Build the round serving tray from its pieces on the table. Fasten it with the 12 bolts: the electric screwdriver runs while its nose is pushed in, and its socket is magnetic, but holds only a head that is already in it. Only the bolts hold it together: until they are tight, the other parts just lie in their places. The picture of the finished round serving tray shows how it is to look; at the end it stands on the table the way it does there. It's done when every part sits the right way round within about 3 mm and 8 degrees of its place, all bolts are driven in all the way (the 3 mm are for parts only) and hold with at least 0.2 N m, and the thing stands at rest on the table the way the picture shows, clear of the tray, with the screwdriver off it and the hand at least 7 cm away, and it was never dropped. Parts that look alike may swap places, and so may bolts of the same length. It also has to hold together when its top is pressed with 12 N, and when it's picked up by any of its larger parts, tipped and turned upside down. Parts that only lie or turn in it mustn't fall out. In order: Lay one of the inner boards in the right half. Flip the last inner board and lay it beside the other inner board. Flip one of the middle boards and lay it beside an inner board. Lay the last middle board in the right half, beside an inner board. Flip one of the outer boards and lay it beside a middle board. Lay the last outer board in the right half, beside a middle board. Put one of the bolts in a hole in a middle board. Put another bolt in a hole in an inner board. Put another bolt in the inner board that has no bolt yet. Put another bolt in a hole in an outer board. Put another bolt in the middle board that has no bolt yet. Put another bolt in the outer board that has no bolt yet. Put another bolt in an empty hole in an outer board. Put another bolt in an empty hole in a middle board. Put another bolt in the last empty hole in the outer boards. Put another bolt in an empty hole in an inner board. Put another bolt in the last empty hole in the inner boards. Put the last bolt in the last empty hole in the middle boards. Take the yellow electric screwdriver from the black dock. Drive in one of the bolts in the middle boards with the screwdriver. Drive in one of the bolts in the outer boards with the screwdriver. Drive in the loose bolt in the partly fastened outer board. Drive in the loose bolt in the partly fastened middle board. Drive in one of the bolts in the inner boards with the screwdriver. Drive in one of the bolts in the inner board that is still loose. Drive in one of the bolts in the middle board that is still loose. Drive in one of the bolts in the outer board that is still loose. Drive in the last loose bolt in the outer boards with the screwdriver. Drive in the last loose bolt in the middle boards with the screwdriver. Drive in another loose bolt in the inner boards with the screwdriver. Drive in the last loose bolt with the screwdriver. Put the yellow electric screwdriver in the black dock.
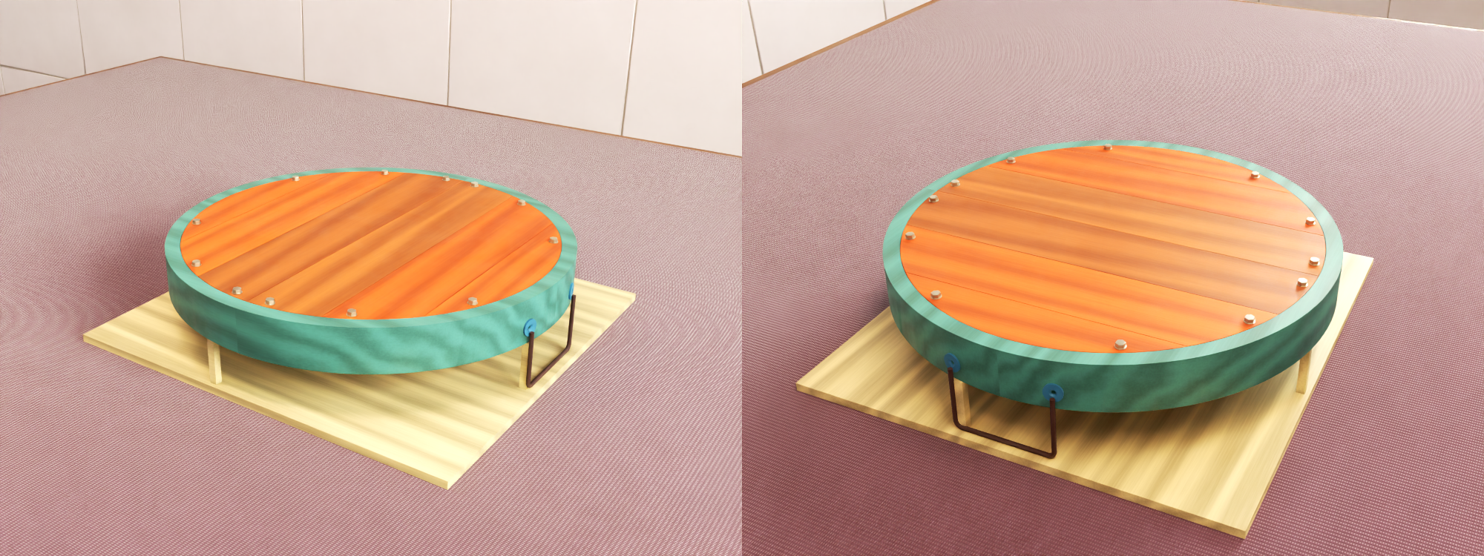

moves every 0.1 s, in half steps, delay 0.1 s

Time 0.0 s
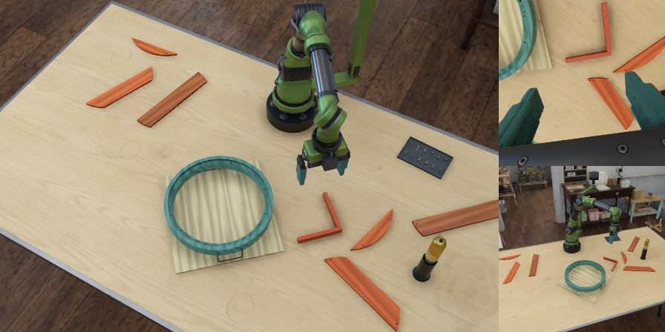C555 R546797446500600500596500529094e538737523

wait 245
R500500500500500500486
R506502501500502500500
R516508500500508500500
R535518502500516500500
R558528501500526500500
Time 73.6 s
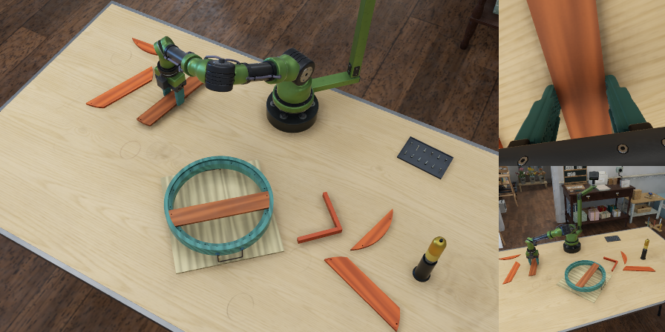C555 R437860564500600500577500436052e482773508

R515464433500456500500
R520466417500446498500
R522464409500440498500
R528462407500438500500
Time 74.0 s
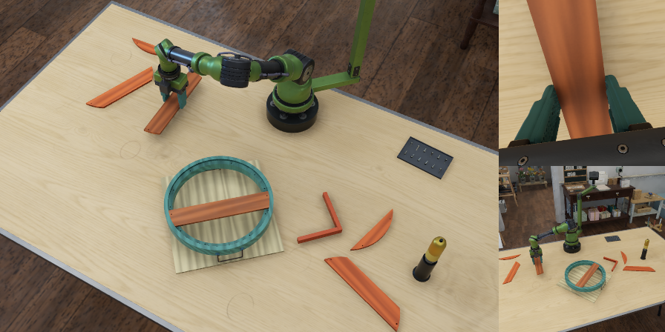C555 R440852551500600500592500461052e494764503

R534462408500436500500
R539466411500434498500e580458500
R541470412500434498500
R542478414500434498500e568468511
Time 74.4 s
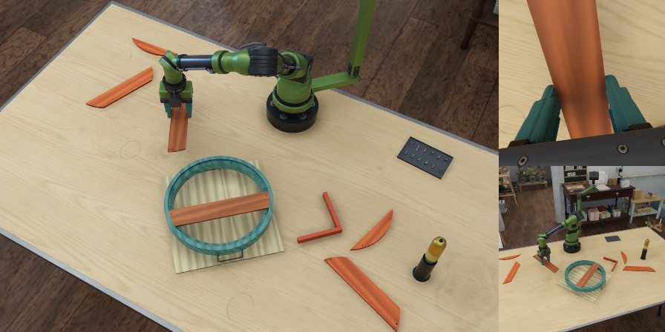C555 R448844529500600500599500514052e516752503

R544488414498434500500
R546496415498434500500
R546496415500434498500e541470534
R546496417500432498500e528470539
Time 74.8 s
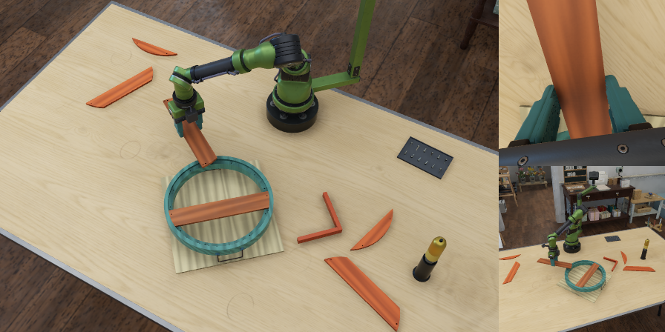C555 R458841511500600500581500559052e527746508

R546496417500434500500e520472541
R546496415500434500500
R546494413498434500500e508486525
R547496411498434499500e500490518
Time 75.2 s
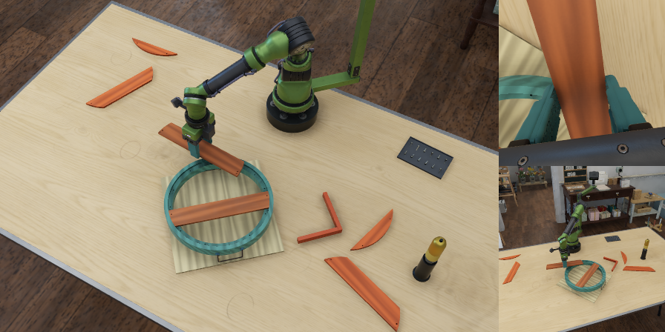C555 R466840495500600500548500588052e530742513

R547496409500434498500e494496510
R546498407500436500500e492502500
R548498409498438500500e487504497
R550498408498440500500e488506491
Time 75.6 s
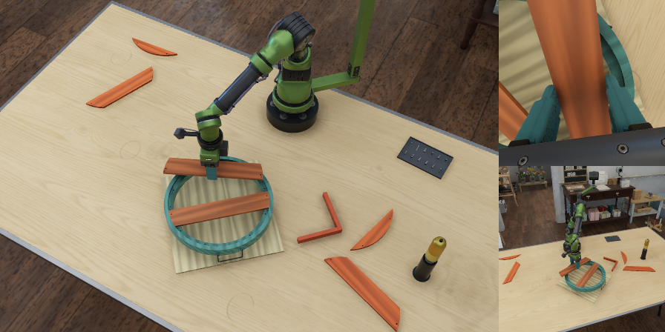C555 R476840476500600500501500600052e530741515

R555498409500444500500e486510483
R551500418500450500500e483512481
R542502435500460498500e480512486
R529508456498472499500
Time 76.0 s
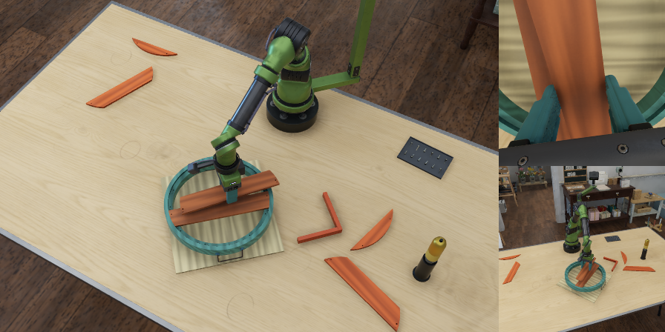C555 R488839457499600500460499592052e527743512

R515516476498484500500e486508491
R506522490500492500500
R501522498
R500516500e489504498
